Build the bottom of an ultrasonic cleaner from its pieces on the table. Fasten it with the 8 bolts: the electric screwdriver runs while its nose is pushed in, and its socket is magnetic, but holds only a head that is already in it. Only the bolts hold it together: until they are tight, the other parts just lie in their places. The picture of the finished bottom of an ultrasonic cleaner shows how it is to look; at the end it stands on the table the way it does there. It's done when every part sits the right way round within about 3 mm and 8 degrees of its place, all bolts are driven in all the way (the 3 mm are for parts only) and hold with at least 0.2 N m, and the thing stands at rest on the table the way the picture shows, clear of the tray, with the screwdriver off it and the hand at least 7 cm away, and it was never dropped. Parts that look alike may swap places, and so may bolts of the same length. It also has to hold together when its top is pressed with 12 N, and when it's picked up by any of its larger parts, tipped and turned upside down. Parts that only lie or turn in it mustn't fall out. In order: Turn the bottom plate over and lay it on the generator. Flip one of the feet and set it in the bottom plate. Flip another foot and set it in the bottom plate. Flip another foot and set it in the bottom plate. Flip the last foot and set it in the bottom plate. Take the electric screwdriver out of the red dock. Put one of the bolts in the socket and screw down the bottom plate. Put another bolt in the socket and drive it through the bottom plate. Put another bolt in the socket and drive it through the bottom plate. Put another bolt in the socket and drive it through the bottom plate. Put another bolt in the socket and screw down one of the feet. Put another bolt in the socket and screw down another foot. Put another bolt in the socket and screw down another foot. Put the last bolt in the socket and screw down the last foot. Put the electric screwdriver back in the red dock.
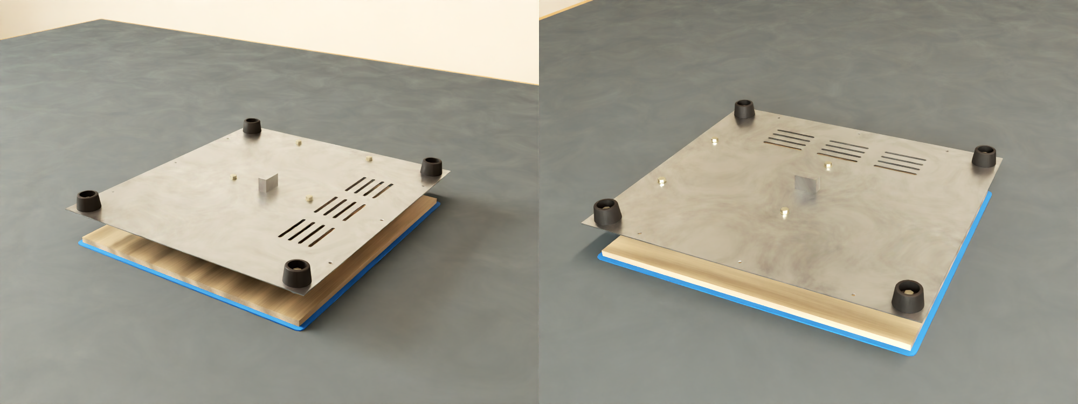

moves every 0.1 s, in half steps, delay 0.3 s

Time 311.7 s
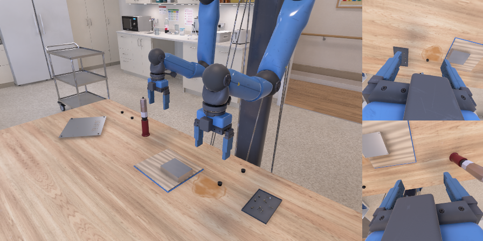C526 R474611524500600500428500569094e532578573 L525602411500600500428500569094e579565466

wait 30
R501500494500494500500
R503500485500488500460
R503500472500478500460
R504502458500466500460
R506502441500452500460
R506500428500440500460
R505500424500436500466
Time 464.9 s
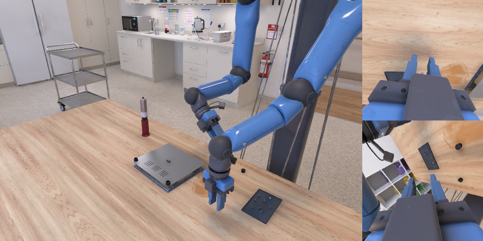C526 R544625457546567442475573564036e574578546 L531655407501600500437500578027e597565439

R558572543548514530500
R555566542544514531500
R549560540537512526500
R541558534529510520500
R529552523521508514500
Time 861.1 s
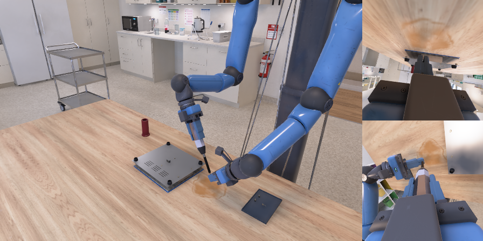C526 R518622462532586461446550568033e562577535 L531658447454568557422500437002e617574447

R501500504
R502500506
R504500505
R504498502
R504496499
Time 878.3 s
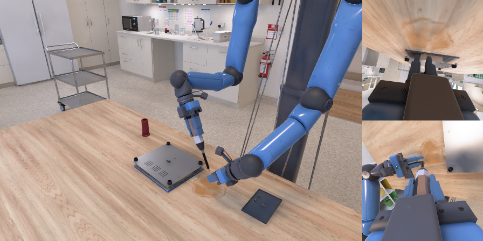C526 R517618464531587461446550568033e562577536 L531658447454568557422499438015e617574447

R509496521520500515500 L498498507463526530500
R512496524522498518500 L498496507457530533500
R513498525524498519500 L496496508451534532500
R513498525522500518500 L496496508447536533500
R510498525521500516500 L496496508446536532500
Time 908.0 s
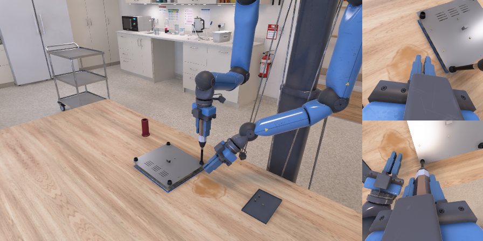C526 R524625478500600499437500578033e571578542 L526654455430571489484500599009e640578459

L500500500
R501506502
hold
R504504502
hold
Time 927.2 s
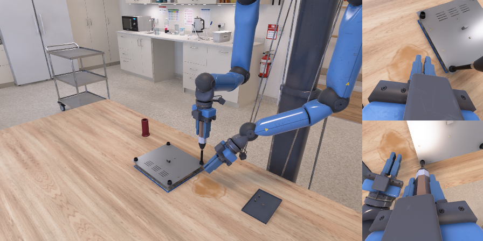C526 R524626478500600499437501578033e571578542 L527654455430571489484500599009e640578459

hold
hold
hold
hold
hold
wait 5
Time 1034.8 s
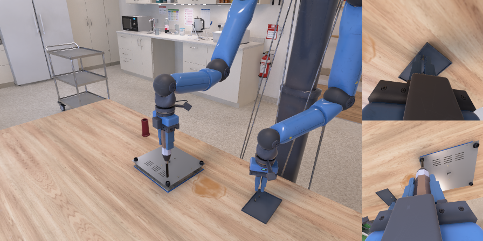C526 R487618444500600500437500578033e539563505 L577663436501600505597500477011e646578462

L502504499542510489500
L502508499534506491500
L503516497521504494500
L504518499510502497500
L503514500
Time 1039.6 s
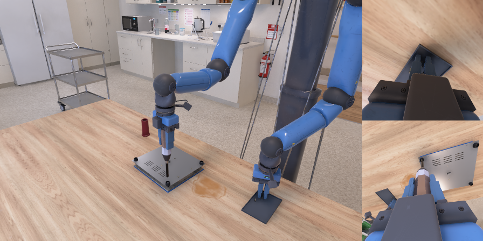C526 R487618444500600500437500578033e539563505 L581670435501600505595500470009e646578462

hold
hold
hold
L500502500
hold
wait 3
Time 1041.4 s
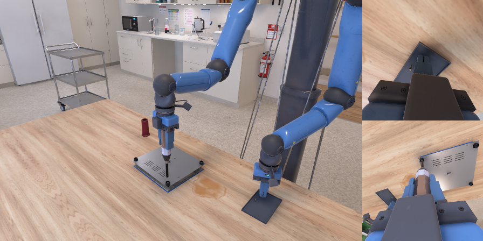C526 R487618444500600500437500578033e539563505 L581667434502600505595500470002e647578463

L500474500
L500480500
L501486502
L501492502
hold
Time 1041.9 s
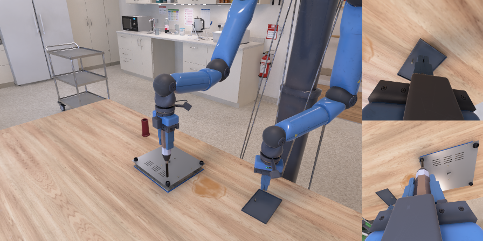C526 R487618444500600500437500578033e539563505 L581659434502600505595500470002e649577464

hold
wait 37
L500498500500498500500
L498498501501492502500
L494500502503482500500
L488500505506472501500
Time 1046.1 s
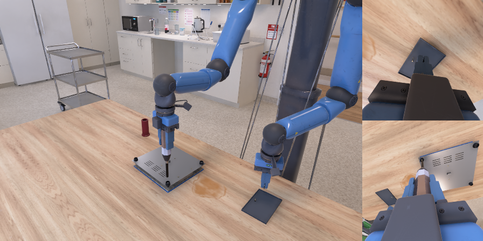C526 R487618444500600500437500578033e539563505 L581657434502600505595500470002e650577464

L484498505507460502500
L478498508508446501500
L474498509511436501500
L471500508513432500500
L469500507513432500500
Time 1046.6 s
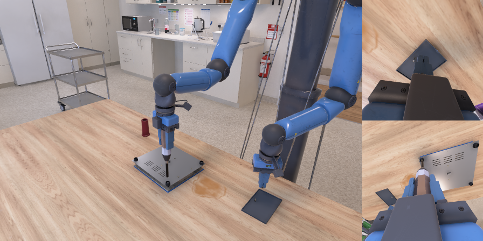C526 R487618444500600500437500578033e539563505 L578657435499600510600502497002e647578463

L471498508514434499500
L473498512516436497500
L473500512517432496500
L472500510518430493500
L469500510519432492500
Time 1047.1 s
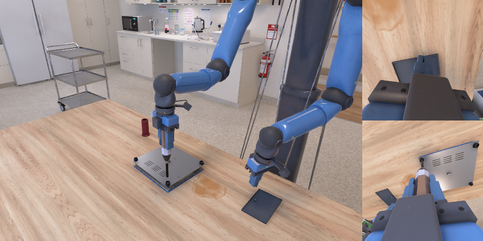C526 R487618444500600500437500578033e539563505 L569657437491598519582497557002e643578461

L469500510522434492500
L472500507522436492500
L471498506522438489500
L472500507524436488500
R501496502 L472500507524434485500
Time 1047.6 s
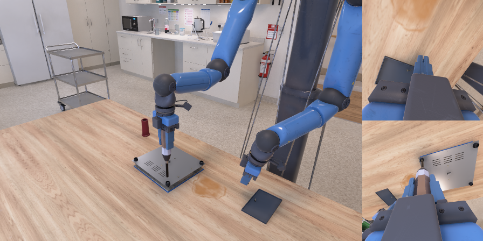C526 R487618444500600500437500578033e539563505 L561657440482594528530478593002e639578459

R507496505499500498500 L471498508526436484500
R512496508495500497500 L471498508529438484500
R517494514491500495500 L471498508529440484500
R525494521490500490500 L472500507527442483500
R533492527488500489500 L472500507530440480500
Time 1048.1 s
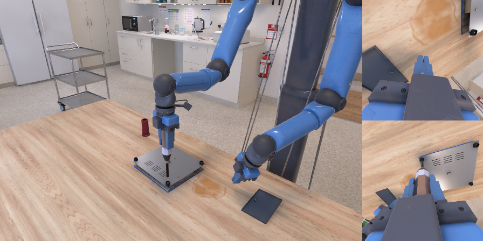C526 R488618444501600499437501578033e539563505 L553657442476590535474459587002e635578457

R540492530484500487500 L471498508532440479500
R542492530484500487500 L471498508533440478500
R541494531484500487500 L474498509533442478500
R541494534483500486500 L475498507533446478500
R539492535483500486500 L475498507533448478500
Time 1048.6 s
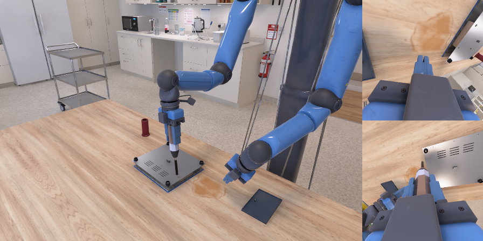C526 R495617450509599488438515577032e545569515 L545657443468584544426449544002e629577453

R538490534484500487500 L475498510535446474500
R538490531484500487500 L475498510537446472500
R537492529484500487500 L474498509537448472500
R534496526486500489500 L473498504534454475500
R531500519490500490500 L480498504529464479500
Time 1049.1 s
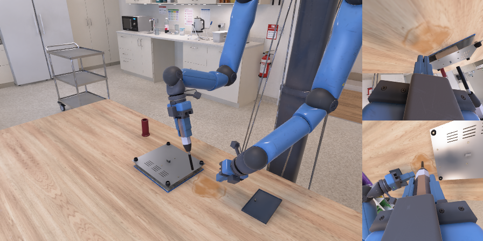C526 R506615459522594472441535573033e553574527 L538657446461576552408464483002e623576450

R523506509492500494500 L485498504523474484500
R515512503495500497500 L490498503514482489500
R511514501497500497500 L493498501508488494500
R509512498
R505510496
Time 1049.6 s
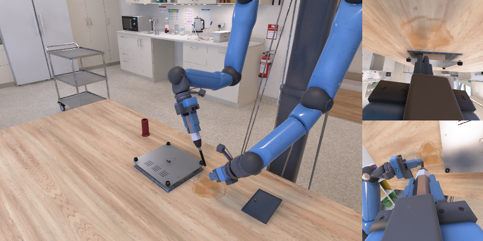C526 R515615465530587462446549568033e560577535 L531657447456569557419496442002e617574447

R503506497 L501500502500500500500
hold
R501498502 L500498500
hold
hold
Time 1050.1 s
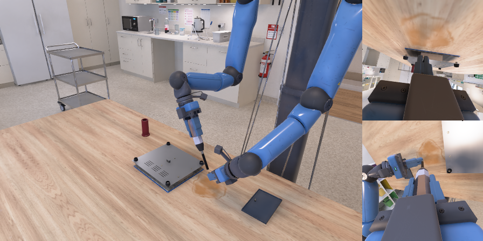C526 R517619464531586461446550568033e562577535 L530657447454568557422500438002e617574447

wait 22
R502500499
R502508496
R502510496 L503498500
R502506496
R503502497
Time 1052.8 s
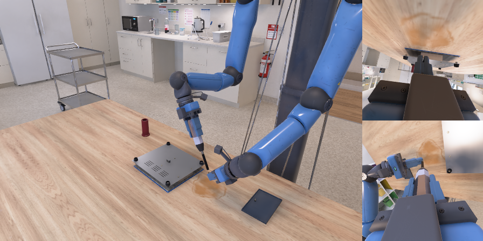C526 R517619464531587461446550568033e562577535 L530657447455568557422500438002e617574447

R503502497
R503502500
hold
R503498500
hold
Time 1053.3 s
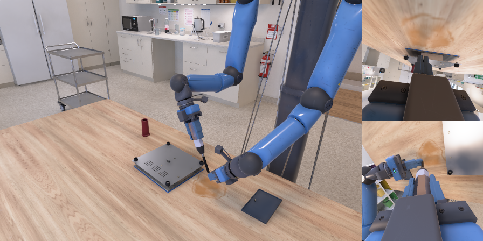C526 R517622463531587461446550568033e562577535 L531657447455568557422500438002e617574447

hold
R502498499
hold
R499500498
R497502500
R498502501
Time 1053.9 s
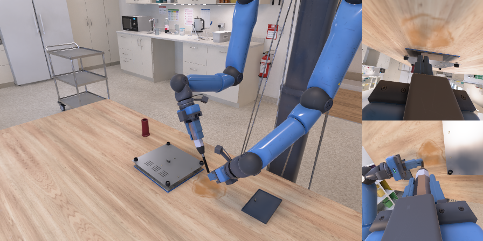C526 R518622463531587461446550568033e562577535 L531657447455568557422500438002e617574447

R503502503
R505502503
R507500502
R506498498
R503498495
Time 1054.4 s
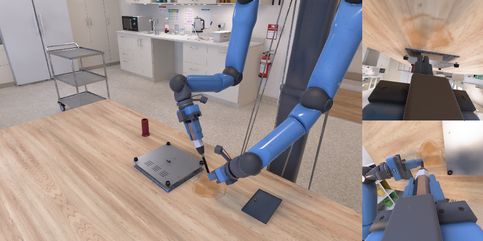C526 R517622463532586461446551568033e562577535 L531657447455569557422500438002e617574447

R501498494
R499500496
R502502499
R504506499
R506510495
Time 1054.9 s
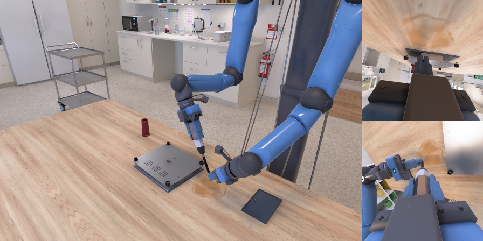C526 R518622463531587461446550568033e562577535 L531657447455569557422500438002e617574447

R508510494 L498496501
R508504494
R508500494
R506498498
R503500500
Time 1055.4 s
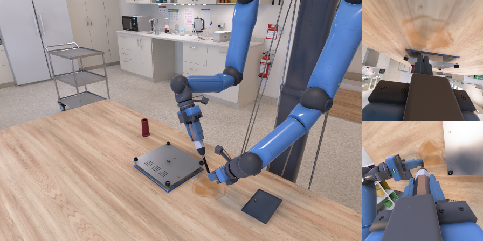C526 R518623462531587461446550568033e562577535 L531657447455569557422500438001e617574447

R503502500 L497494503
L498494501
hold
hold
L498496501
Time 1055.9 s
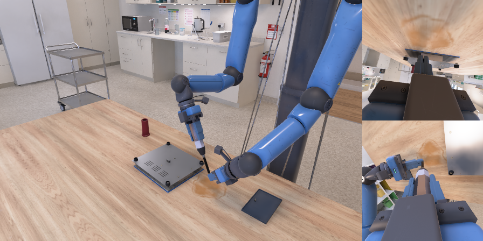C526 R518622462531587461446550568033e562577535 L531657447455569557422500438001e617574447

hold
hold
hold
hold
hold
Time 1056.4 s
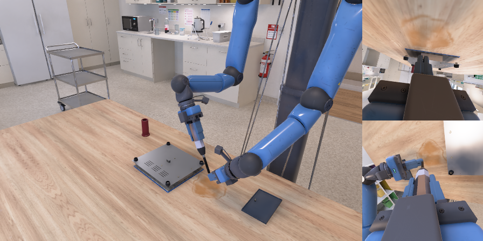C526 R518622462531587461446550568033e562577535 L531657447455569557422500438002e617574447

hold
hold
hold
hold
hold
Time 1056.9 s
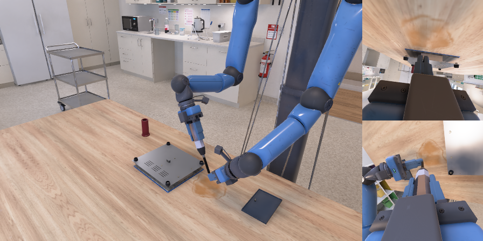C526 R518622462531587461446550568033e562577535 L531657447455569557422500438002e617574447

R503500500
R501496502
R500492503
R500490503
R498490504
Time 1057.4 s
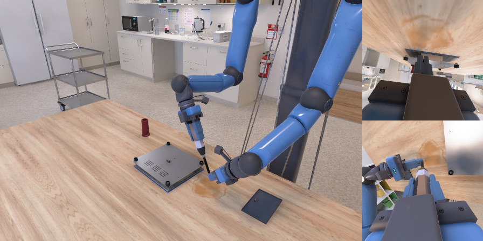C526 R518622462531587461446550568033e562577535 L531657447455569557422500438002e617574447

R495490507
R495492507
R497492505
hold
hold
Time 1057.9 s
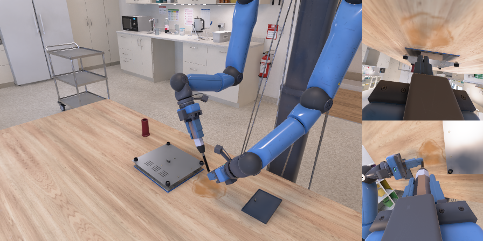C526 R517620464531586461446550568033e562577536 L530656447454568557422500438002e617574447

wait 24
R503502500
R506506498
R505506496
R502504496
R502502496
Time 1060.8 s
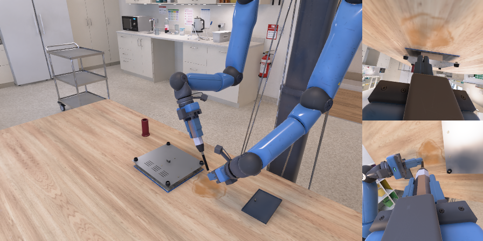C526 R517620464531587461446550568033e562577536 L530657447455568557422500438002e617574447

hold
R502498499
hold
R499500498
hold
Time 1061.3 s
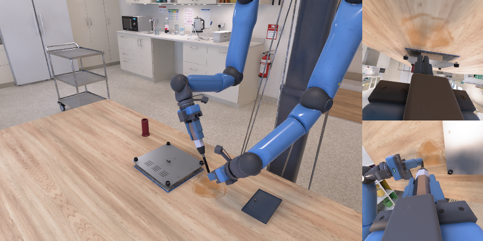C526 R518622463531587461446550568033e562577535 L530657447455568557422500438002e617574447

hold
R498500501
R501498502
R504498502
R506498501
R506496501
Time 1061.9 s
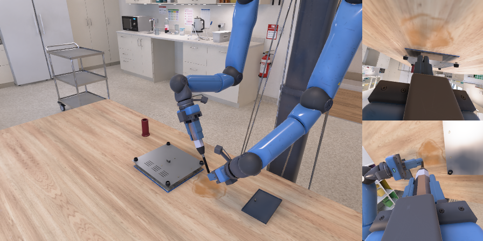C526 R517622463532586461446550568033e562577535 L530657447455568557422500437002e617574447

R505496496
R503496495
R499498496
R497500497
R497502500
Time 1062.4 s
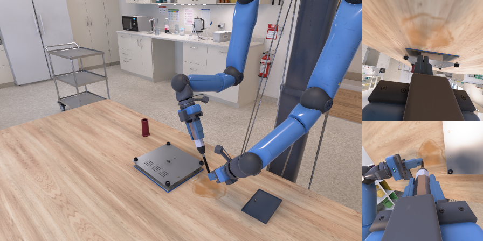C526 R518622463531587461446549568033e562577536 L531657447455568557422500438002e617574447

R498502501
hold
R503502497
R506504495
R508508494
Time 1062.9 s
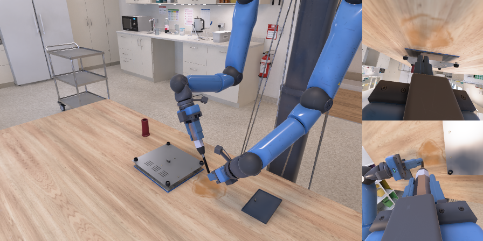C526 R518622463532586461446550568033e562577535 L530657447455569557422500437002e617574447

R506506492
R506502492
R503498497
R500496500
R500496500
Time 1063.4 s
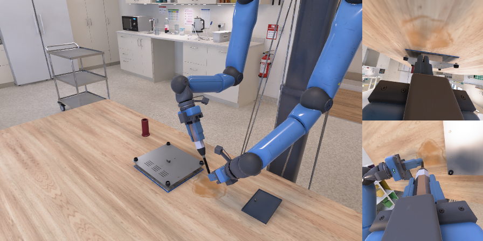C526 R518623462531587462446549568033e562577535 L531657447455569557422500437002e617574447

hold
R502500499
hold
hold
hold
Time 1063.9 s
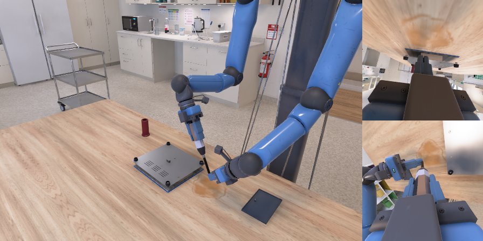C526 R518622462531587462446549568033e562577535 L531657447455569557422500438001e617574447

hold
hold
hold
hold
hold
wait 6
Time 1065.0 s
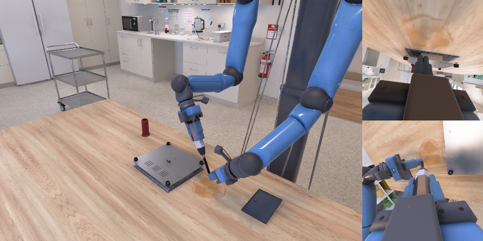C526 R518622462531587462446549568033e562577535 L531657447455569557422500438001e617574447

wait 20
R502498499 L500498503501500502514
hold
R502498499
R502496499
L498498501
hold
R500496503
R500494503
R500492503
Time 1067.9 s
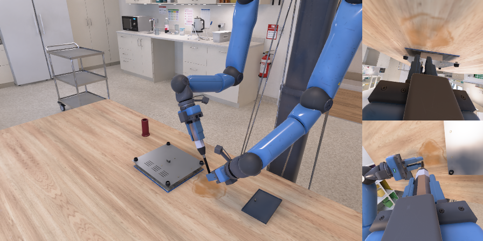C526 R518622462531587461446550568033e562577535 L530657447454568557422500438015e617574447

R498490504
R497486505
R495482507
R494480508
R494480508
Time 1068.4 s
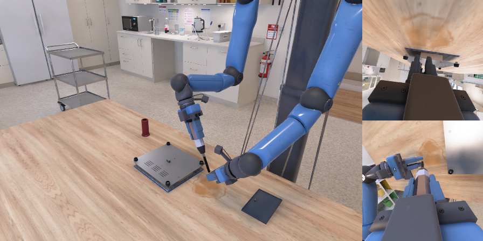C526 R518620463531587461446550568033e562577536 L530657447454568557422500438015e617574447

R494484508 L501498502
R495492509 L501492502498502501500
R493496514503500503500 L504488499493508504496
R488496520505500503500 L509488498486514509500
R483496530507500505500 L513490497481524515500
